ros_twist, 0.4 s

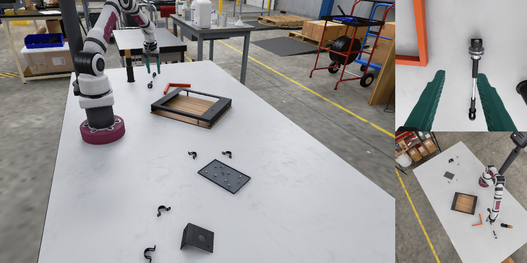R 299 432 97, 9 21 -97, -91 41 0, 45. Camera 53 -998 575, 29 81 -52, 94 -33 1

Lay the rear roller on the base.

twist: {linear: {x: -0.016, y: 0.149, z: -0.008}, angular: {x: 0.15, y: -0.08, z: 0.23}}
gripper: {position: 0.045}
